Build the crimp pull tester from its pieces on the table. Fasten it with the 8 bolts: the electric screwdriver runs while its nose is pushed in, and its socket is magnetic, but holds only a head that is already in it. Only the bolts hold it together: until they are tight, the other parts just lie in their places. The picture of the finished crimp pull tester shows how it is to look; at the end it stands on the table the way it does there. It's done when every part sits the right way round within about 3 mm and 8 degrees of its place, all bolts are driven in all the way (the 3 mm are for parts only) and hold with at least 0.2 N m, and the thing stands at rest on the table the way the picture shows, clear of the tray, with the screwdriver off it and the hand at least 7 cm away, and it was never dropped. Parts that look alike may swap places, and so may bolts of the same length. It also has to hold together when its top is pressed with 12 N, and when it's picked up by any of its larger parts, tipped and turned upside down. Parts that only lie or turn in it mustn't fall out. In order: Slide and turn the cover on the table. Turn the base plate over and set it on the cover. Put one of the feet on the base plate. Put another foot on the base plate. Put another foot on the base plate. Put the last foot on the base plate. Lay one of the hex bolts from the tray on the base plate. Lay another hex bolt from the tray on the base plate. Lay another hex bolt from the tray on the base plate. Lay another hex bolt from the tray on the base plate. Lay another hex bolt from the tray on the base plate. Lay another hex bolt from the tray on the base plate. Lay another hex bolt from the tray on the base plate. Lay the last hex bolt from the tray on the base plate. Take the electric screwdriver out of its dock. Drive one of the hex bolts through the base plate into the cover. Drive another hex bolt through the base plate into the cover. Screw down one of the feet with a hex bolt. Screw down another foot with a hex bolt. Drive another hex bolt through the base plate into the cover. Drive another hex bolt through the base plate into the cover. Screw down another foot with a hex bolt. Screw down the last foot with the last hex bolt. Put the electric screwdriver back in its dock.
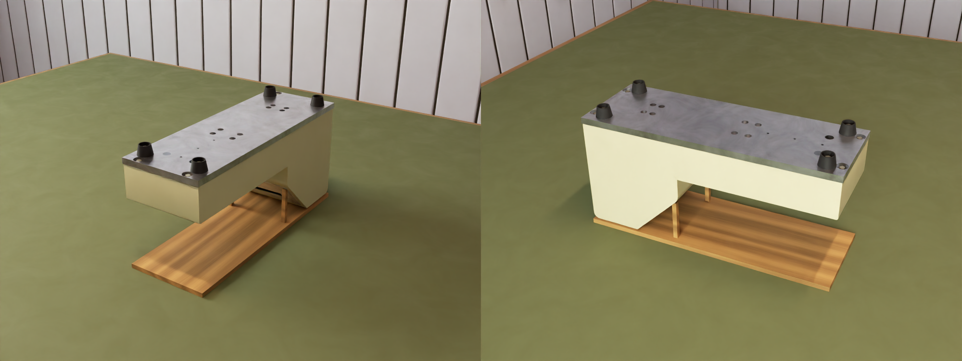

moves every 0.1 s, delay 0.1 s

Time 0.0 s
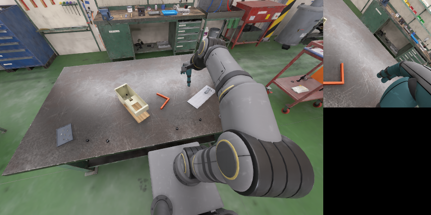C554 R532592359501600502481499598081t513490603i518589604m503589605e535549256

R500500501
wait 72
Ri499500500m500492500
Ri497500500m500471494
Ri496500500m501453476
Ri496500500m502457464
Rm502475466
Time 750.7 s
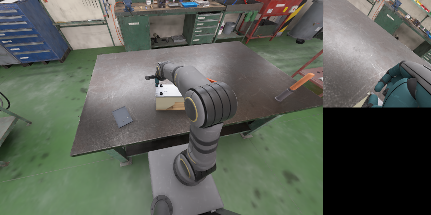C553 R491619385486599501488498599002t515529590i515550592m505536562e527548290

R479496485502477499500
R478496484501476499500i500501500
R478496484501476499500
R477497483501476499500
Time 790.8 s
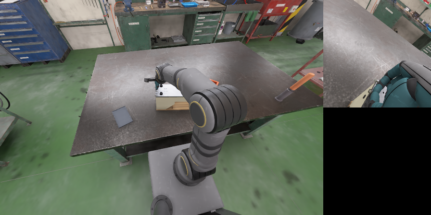C553 R492620379486599497496502600000t515534590i516544592m505537553e529547287

R500503500
R500503500
R500503500
R500503501
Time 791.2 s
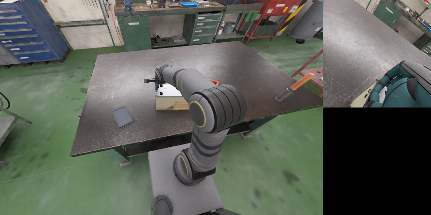C553 R492621379486599497496502600000t515534590i516544592m505537553e529547287

R501503501
R501503501
R501503501
R501503501
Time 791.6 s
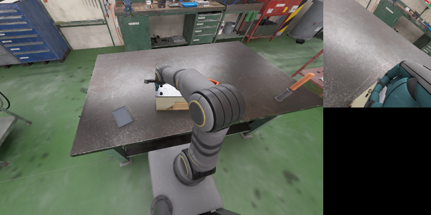C553 R492622379486599497496502600000t515534590i516544592m505537553e529547287

R501500500
hold
hold
Rt500505497
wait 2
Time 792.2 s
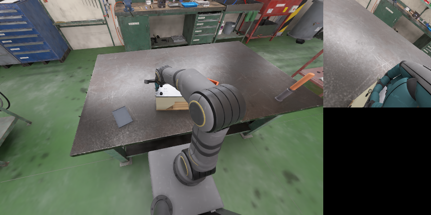C553 R492622379486599497496502600000t515534590i516544592m505537553e529547287

hold
R501500501
R502500501
hold
R503500501
hold
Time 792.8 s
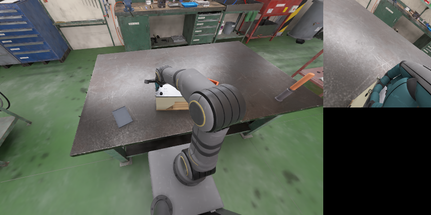C553 R492622379486599497496502600000t515534590i516544592m505537553e529547287

R502500500
hold
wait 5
Rt500504498i501496497
R501501501t500503499i501497498
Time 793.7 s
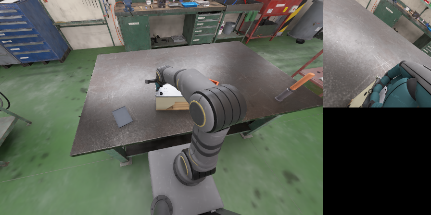C553 R493622379486599497496502600000t515534590i516544592m505537553e529547287

Rt500502499
Ri500498499m500500501
Rt500501500m500500502
R501501500i500499499m500500503
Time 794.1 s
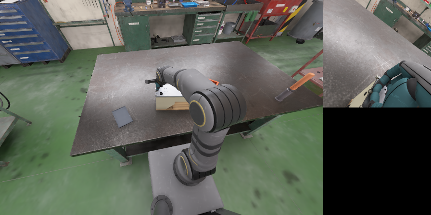C553 R493622379486599498496502600000t515533590i516544591m505537553e529547287

R502501500m500500503
R503501500m500500503
hold
Rm500499502
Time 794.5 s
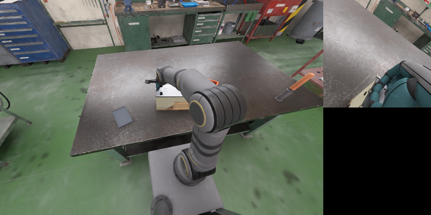C553 R493622379486599498496502600000t515534590i516544591m505537557e530547287

hold
hold
R501502501m500500501
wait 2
Ri500499500
hold
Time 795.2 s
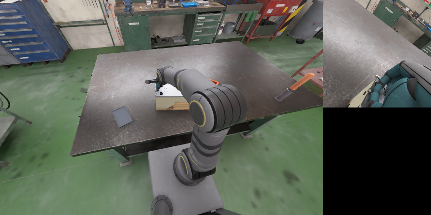C553 R493620378486599498499502600000t515533590i516544591m505536559e527545285

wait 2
Rt499500500
Rt500499500i500501500
hold
Rt500498500i500503500
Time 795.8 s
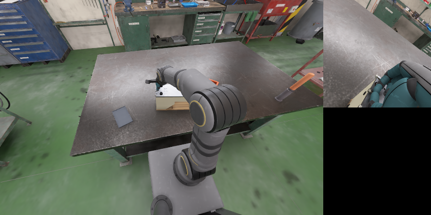C553 R493620378486599498499502600000t515533590i516544591m505536559e527545285

Rt500498500
hold
R500499500t500498501
R500496500t499497501i499503501
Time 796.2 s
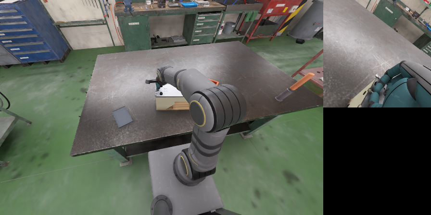C553 R494622379486599498496502600000t515532589i516545590m505536559e530547287

R500493500t500495501i499505501
R500489500t500497501m500500501
R501490500t500499500m500500502
hold
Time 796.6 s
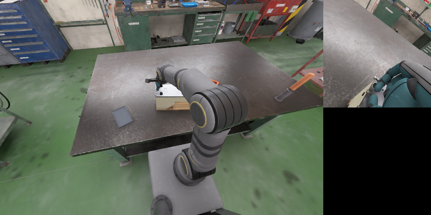C553 R493620379486599497496502600003t515528591i515550591m505536560e530547286

Rm500500502
R500499501
hold
Rm500500501
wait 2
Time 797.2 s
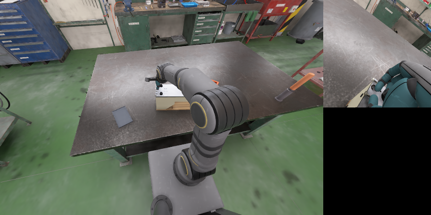C553 R493619379486599497496502600002t515529590i515551592m505536562e530547286

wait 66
R501494501
R501482501
R500467502
R500453502
R500444501
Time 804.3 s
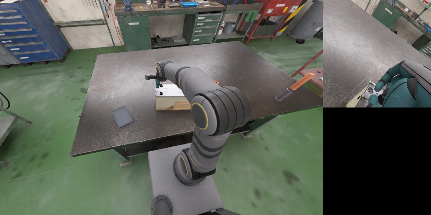C553 R494614379486599498496502600002t515529590i515551592m505536562e530546285

R501439501
R501442500
R501452500
R501466500
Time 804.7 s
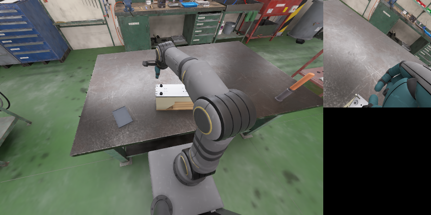C553 R493594379486599498496502600002t515529590i515551592m505536562e531546282

R501481500
hold
hold
hold
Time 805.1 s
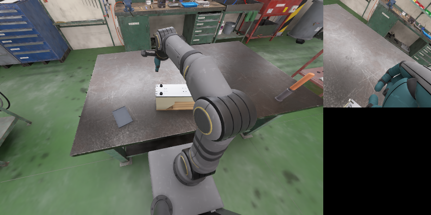C553 R494587379486599498496502600002t515529590i515551592m505536562e531546282

R500500501
hold
B499497500
B498490500
B497481500
B496473500
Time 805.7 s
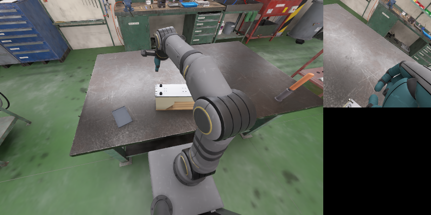C554 R495589377486599498498502600002t515529590i515551592m505536562e533547280

B494465500
B493457499
B492450499
B491444499
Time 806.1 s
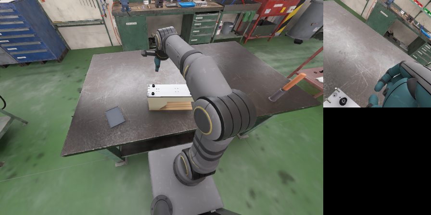C553 R495585377486599498498502600002t515529590i515551592m505536562e530543279

B489439500
R501499500 B488434500
B488430500
B488427499
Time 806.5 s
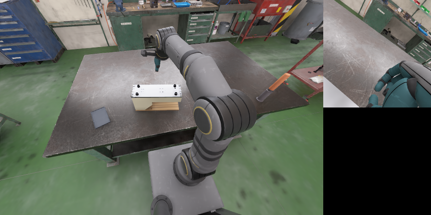C554 R497587376486599498498502600002t515529590i515551592m505536562e533546278

B488426499
B487426499
B487427499
B488428499
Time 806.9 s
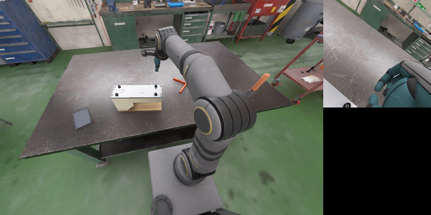C554 R496585376486599498501502600002t515529590i515551592m505536562e529544278

B489430500
B489434500
B489439500
B490445499
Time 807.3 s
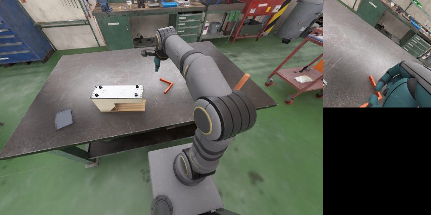C553 R498586377486599498498502600002t515529590i515551592m505536562e533545279

B492451499
B493458500
B494466500
B496474500
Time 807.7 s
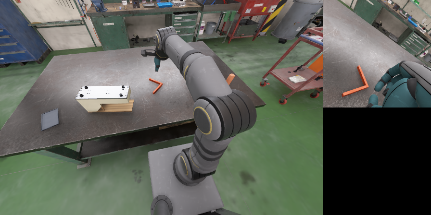C554 R496587375486599498496502600002t515529590i515551592m505536562e532546278

B497482500
B499491500
hold
hold
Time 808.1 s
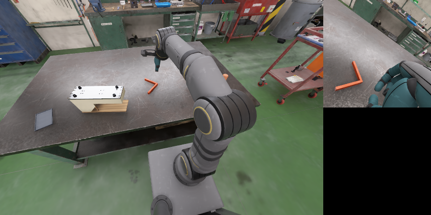C553 R495585379486599498499502600002t515529590i515551592m505536562e529544281

hold
hold
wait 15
Rt499497500i499503500
Rt499491501i499508500
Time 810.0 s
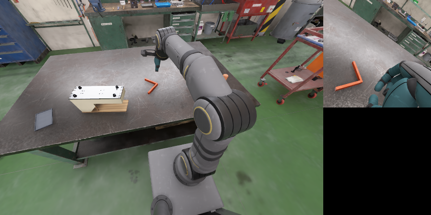C553 R495585379486599498499502600003t515528590i515551592m505536562e529544281

Rt498486501i498514500
Rt498484501i498517500
Rt499483506i499518507
Rt500484510i499518513
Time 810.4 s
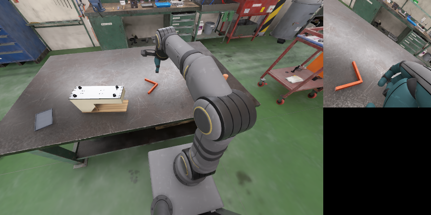C553 R495585379486599498499502600028t513512593i513569593m505536562e529544281

Rt500483512i500518511
Rt502484507i500513505
Rt500488502
hold
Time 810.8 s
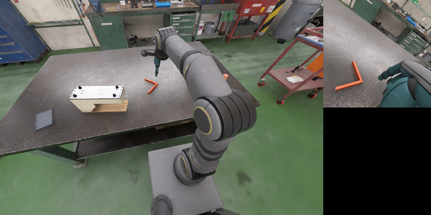C553 R495585379486599498499502600056t514494604i513588604m505536562e529544281

hold
Rt499499500
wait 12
R503504500497503503500
R509513500492510508500
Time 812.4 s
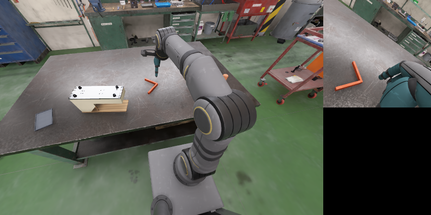C553 R495585379486599498499502600060t512490603i513589604m505536562e529544281

R518526499484520515500
R526538497476531523500
R534547495467542532500
R540551493460554540500
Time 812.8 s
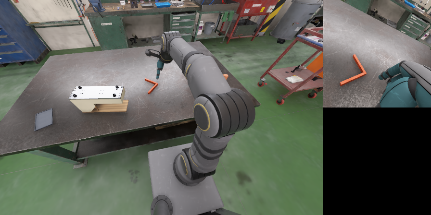C553 R500594378466593486520522596060t513490603i513589604m505536562e530545284

R545550492454564546500
R550546493450573552500
R556539496447579557500
R564530501446583562500
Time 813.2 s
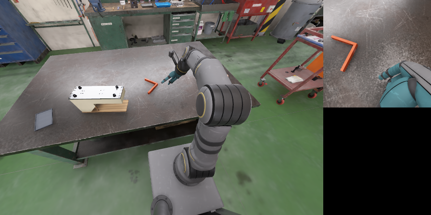C553 R512608375415552493545579542060t513490603i513589604m505536562e534546291

R573522504447584566500e529509519
R585515505450582569500
R595511503456578571500
R603509497464573571500
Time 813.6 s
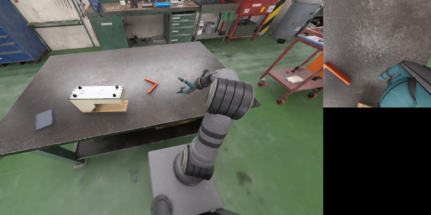C553 R531613378416505555488596474060t513490603i513589604m505536562e541549295

R606508490473566568500
R603507482482558562500
R593507476490550553500
R578506473495541543500
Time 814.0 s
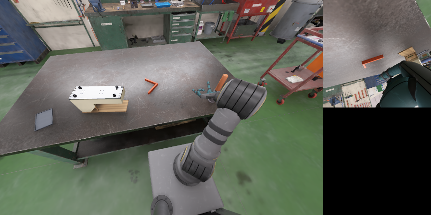C553 R572616376492492599407536496060t513490603i513589604m505536562e554553297

R559505475498531532500e514506499
R539503482500520520500
R520502490501510511500
hold
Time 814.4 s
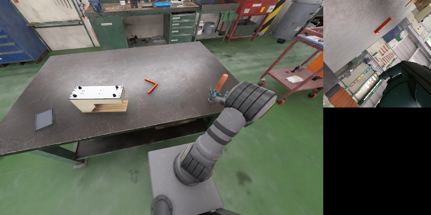C554 R585620371525498597403504525060t513490603i513589604m505536562e553557299

R502500499500501501500
hold
hold
hold
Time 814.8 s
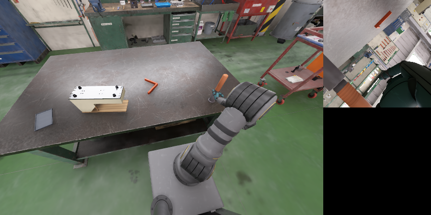C554 R588620370528499596404500528060t513490603i513589604m505536562e554557299

hold
Ri502501500m499501508
Ri503501500m499510527
Ri504501500m498535540
Ri504500500m499546534
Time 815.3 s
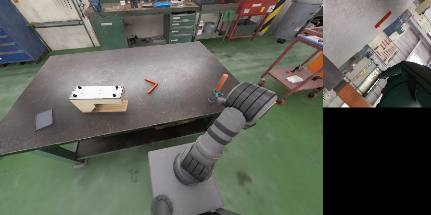C554 R588620370528499596404500528062t513490603i515589604m504539579e554557299

Rm499543518
Ri501500500m500526503
Rm500512499
Rm500505499
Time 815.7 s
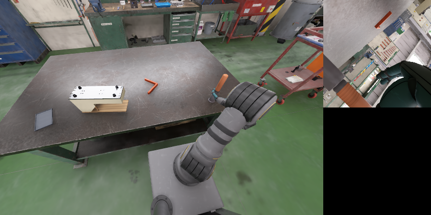C554 R588620370528499596404500528081t513490603i518586605m503586606e554557299

hold
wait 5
R501500503
R503501513
R507501525
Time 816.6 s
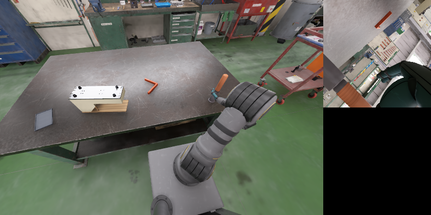C554 R588620370528499596404500528081t513490603i518587605m503589605e554557299

R509500535
R511500539
R511499538
R510499535
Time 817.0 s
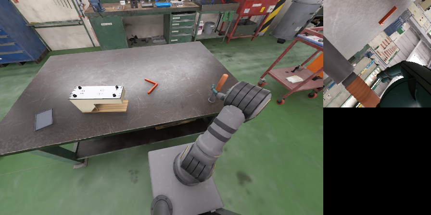C553 R597618380530499596404500530081t513490603i518587605m503589605e560559302

R510499532
R509500530
R509500528
R507500525
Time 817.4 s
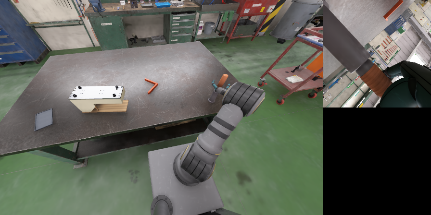C553 R601618390529499596404500529081t513490603i518587605m503589605e562563306

R504500517
R502500509
hold
hold
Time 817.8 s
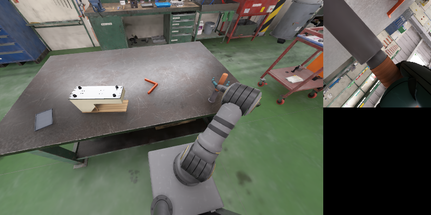C553 R602618394530499595405500530081t513490603i518587605m503589605e563565308

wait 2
Rt501503501i500494502m500499500
Rt506516503i500467498m500479499
Rt512540500i500447478m501452482
Rt513554488i500454452m501447458
Rt510545484i501479451m500465455
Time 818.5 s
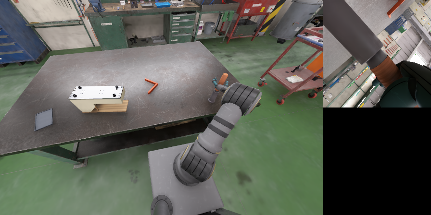C553 R602618394530499595405500530045t518504606i517556604m505568603e563565308

Rt505530483m500488465
Rt502514489i500505489m501499484
Rt501508493i500504491m500501488
Ri500504489m500502488
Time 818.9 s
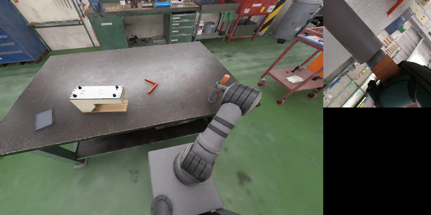C553 R602618394530499595405500530000t528548591i518531563m504532564e563565308

Ri500505489m500503487
Rt501502499i500506488m500505488
Rt500503498i500507488m501505488
Ri500507487m501506487
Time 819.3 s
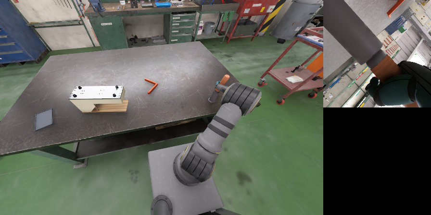C553 R602618394530499595405500530000t529551588i517531562m504531562e563564308

Rt500504497i500508487
Rt500504497i501508486m500507486
Rt500505497
Rm500508485
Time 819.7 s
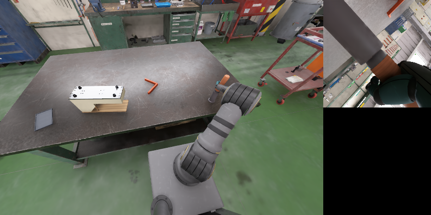C553 R602618394530499595405500530000t529553586i516531561m504531562e563564308

hold
Rt499504497m501508484
Ri501508486
Rt499505497
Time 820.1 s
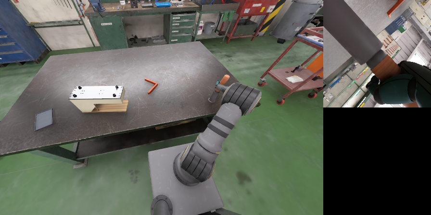C553 R602618394530499595405500530000t529554586i517531561m504531561e563564308

Rm500508484
Ri501508485
Rm500508483
hold
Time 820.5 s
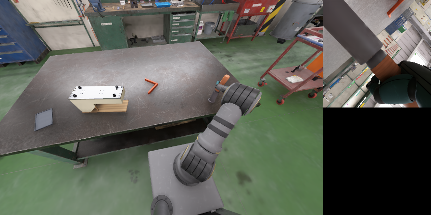C553 R602618394530499595405500530000t529554586i517531561m504530561e563564308

hold
hold
Rt498505497m501508483
Ri501508485
hold
